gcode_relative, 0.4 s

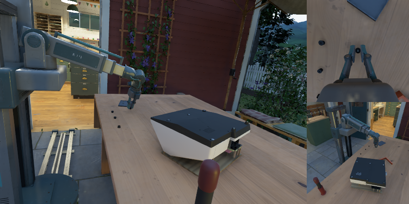R 544 60 800, -10 36 -93, 96 27 1, 15. Base. Camera 263 -1073 1163, 35 90 -26, 94 -34 10

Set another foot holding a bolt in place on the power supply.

G91 G1 X10.4 Y-11.2 Z53.2 A-0.1 B0.4 C7.8 S9.7
